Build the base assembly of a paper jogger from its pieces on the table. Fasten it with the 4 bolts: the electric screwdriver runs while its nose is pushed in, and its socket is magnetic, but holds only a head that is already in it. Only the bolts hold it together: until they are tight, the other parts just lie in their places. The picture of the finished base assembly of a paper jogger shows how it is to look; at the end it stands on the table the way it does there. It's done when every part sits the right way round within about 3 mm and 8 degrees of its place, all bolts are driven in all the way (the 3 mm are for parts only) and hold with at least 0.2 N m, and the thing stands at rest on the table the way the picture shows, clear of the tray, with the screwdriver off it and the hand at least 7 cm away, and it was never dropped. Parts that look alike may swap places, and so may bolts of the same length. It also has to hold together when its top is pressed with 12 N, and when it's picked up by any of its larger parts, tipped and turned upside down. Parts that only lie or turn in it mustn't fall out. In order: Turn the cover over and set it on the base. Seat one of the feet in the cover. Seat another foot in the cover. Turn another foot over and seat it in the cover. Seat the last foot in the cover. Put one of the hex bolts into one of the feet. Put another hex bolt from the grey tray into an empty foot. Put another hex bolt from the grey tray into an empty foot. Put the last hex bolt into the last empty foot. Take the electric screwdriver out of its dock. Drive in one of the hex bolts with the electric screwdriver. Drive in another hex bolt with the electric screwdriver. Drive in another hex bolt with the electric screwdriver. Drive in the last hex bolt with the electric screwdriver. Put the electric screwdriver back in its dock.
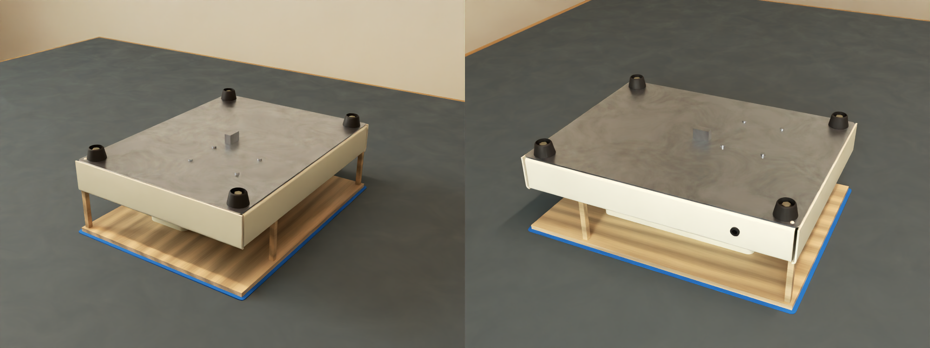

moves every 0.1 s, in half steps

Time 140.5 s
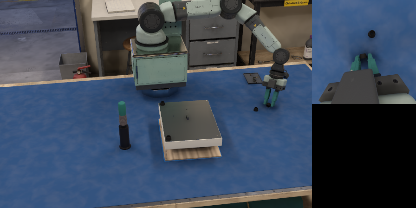C532 R622758658480594472419500558024e578655710

R502502499508500493500
R500502500516500488500
R501502502523500483496
R500502500526500481500
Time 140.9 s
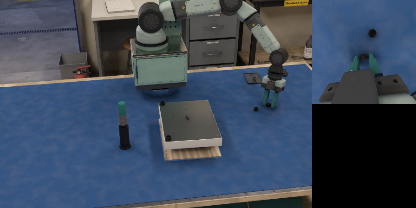C532 R622758658490598485419501558030e577649704

R500502500527500479500
R500500500530500480496
R501498502530500480500
R502496499530500480500
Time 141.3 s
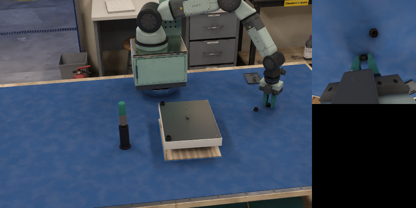C532 R622758658505600506419501559024e574641689

R500496500530500480500
R500496500530500480500
R500496500530500480500
R500496497529500478500
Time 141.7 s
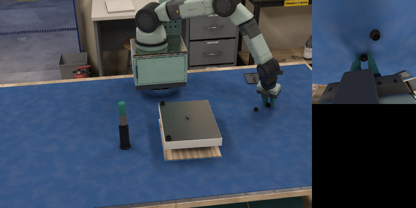C532 R622757658521594528419501559024e567639670

R499496498531500478500
R499496498531500478500
R499496498530500480500
R497498497530500480500
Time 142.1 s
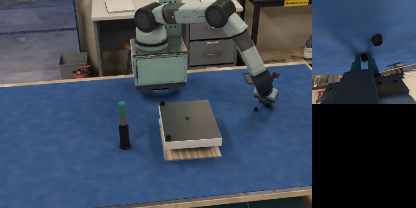C532 R622756657535581547419500559024e559643653

R497496497530500480500
R499496498530500480500
R499496498530500480500
R497498497529500478500
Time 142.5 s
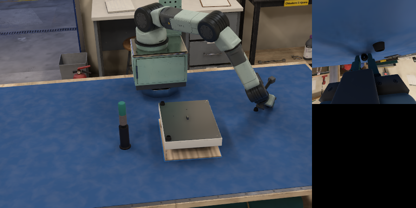C532 R622756657546562563419500559024e551652641

R497500497527500479500
R499500498524500485500
R499500498518500490500
R499500498512500492500
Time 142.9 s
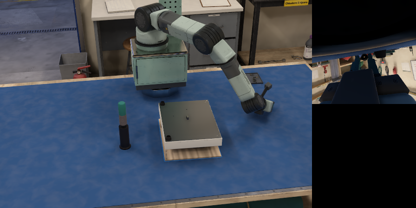C532 R621756656552546572419500559024e546663635

R500500500506500495500
R499500498503502497500
R499500498502502499496
hold
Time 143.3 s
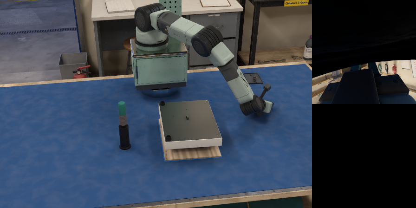C532 R621755656553544572420500559024e544665634

hold
R501500502500500500506
R501500502500500500506
R500500500500498500506
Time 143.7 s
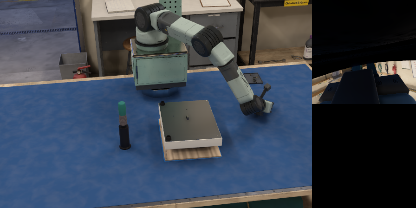C532 R621755656553544572419500559018e544665634

R500500500500500500506
R498500501500500500500
hold
hold
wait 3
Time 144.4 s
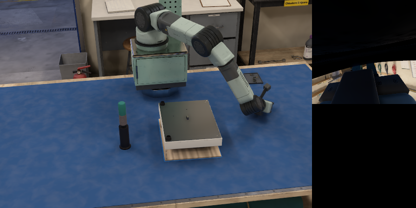C532 R621755656553544573419500559017e544665634

Re458524470
hold
hold
hold
hold
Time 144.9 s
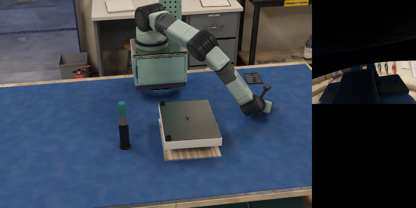C532 R621755656553544573419500559017e539668630

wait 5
R500494500
R499484498
R491472489495500504500
R474464470485498510500
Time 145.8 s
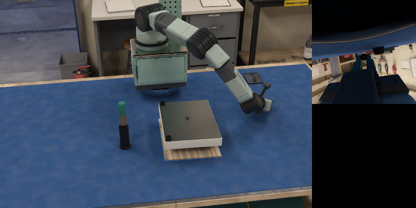C532 R620752655553545572419500559017e538664629

R454466447475494517500
R440474430467492523500
R433480423464492526500
R430482418461492525500
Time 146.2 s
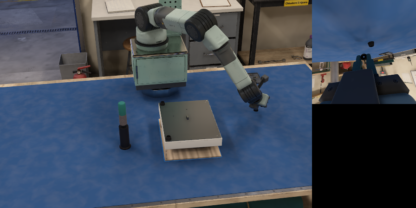C532 R608746641541568561417501555017e537645631

R428482417461490525500
R428482414461490525500
R428482414460492524500
R427480412459492522500
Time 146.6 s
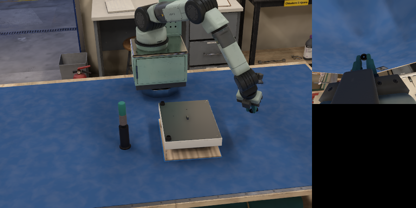C532 R592742622524589540413501550017e537630637

R428480414459492522500
R430480413459492522500
R429478411459492522500
R429476411457492521500
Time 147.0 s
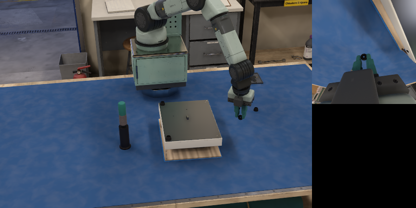C532 R577737604507599512411501545017e539621643

R429476411457492521500
R430474410454492521500
R431474411456492519500
R433472416458492518500
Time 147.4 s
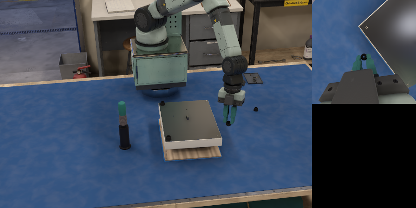C532 R561732584493598480408502539017e542617649

R438476424462492517500
R452486438469494513500
R466498458478496508500
R485510479488498505500
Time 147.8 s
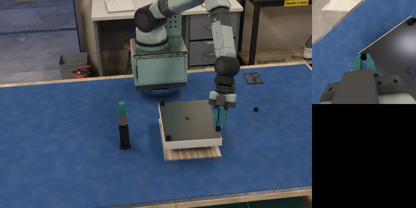C532 R550728571486590458406501535017e546618653

R498514494496498501506
hold
R500502500500500500500
hold
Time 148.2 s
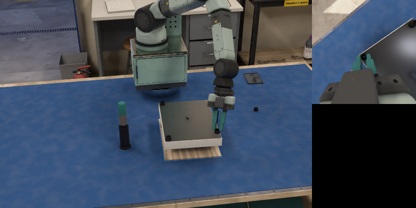C532 R550730570485589456406501535017e548620652

hold
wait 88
R500502500
R500504500497500503500
R501508502494500502500
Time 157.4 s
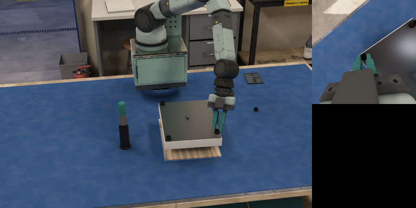C532 R550731570484588455406501534017e548621653

R501514504493500504500
R500516503493500504500
R501514502494500502500
R500510500
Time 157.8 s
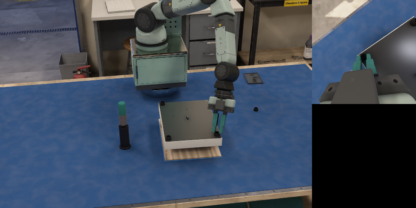C532 R550734571483586451406501535017e553625656

hold
R500500500500500500514
R500500500500500500513
hold
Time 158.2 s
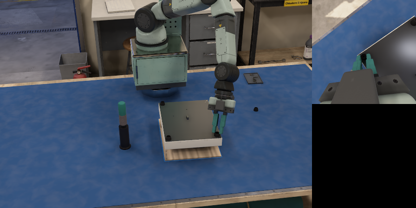C532 R550734571483585451406501535024e554625656

hold
hold
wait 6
Re505504503
hold
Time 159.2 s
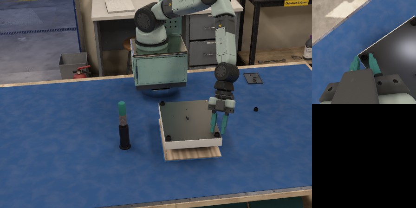C532 R550734571483585451406501535030e554626656

hold
R500500500
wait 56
R501490502
R503478503
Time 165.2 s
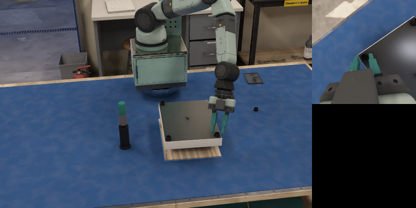C532 R550733571483585451406501535030e554625657

R517476523504496499500
R536484548510492497500
R551498572515488495500
R559512584516486497500
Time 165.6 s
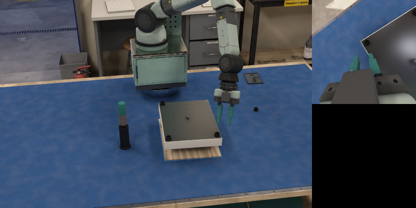C532 R558730583488589457404501528030e553619661

R563518588517486496500
R564520590517486496500
R562518587517486496500
R564520590519486497506
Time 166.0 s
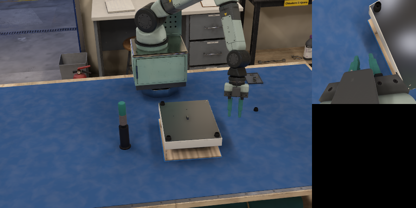C532 R572735602495595468402500518030e554615666

R563518588519486497500
R562516587519486497500
R561518590517486498500
R560518588517486498500
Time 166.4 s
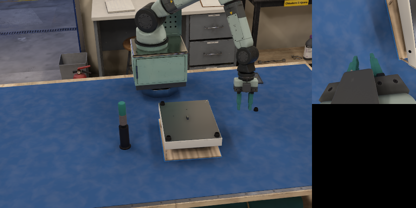C532 R586739622499598480400500507036e556615670

R560518588518486500500
R561518590518486500500
R557518585518488500500
R557518585518488500500
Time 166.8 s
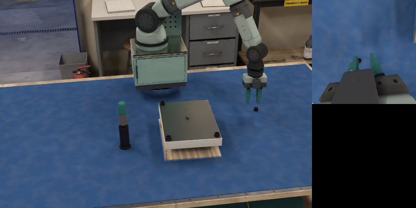C532 R599742641500600494400500497036e559618673

R545524564513490500500
R532534549510492499500
R517532525
R507522508503498500500
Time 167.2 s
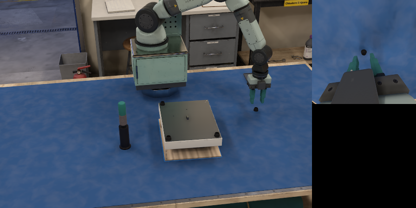C532 R605749650500600500400500492036e563624674

R501514502
hold
hold
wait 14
R500502500
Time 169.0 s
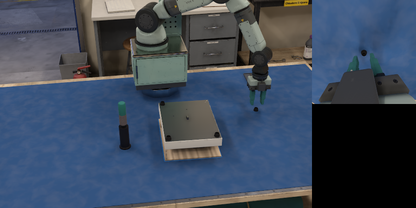C532 R605750650500600500400500492036e564625674

R499510498
R500520497499500498496
R502532499
R502536499
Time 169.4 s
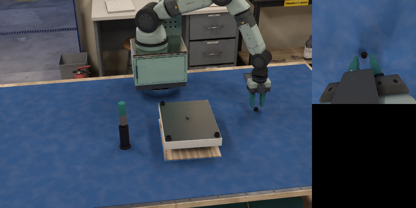C532 R605754649501600500400501492032e565628673

R499528498500500500497
R500518500
R500508500
R500502500499500498496
